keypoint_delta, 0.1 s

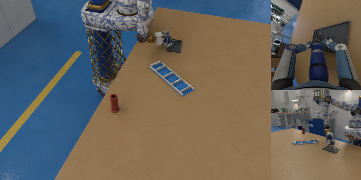R 219 1004 1491, 74 44 50, -29 89 -35, 20, tips 0 -17 145, 19 12 145, -12 8 146. Base. Camera 1056, -1 71 71, 100 1 0

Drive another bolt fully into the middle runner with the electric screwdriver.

R501499500502504494498497507t501528482i466477473m530481474 B500500500
